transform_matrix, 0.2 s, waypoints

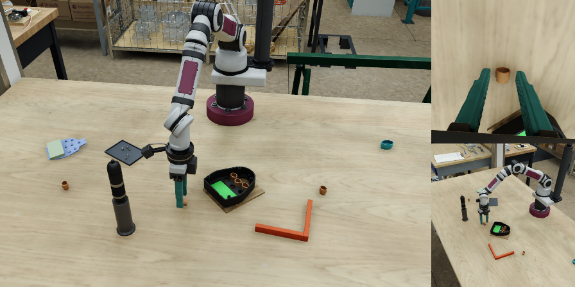R 474 -79 26, 0 -3 -100, -100 0 0, 36. Camera 1242 121 795, -79 -11 -60, -14 99 0
matrix: 0.004 -1.000 0.003 0.474 -1.000 -0.004 -0.027 -0.079 0.027 -0.002 -1.000 0.026; gripper: 0.036

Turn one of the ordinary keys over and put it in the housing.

matrix: 0.004 -1.000 0.006 0.474 -0.990 -0.003 0.141 -0.081 -0.141 -0.006 -0.990 0.026
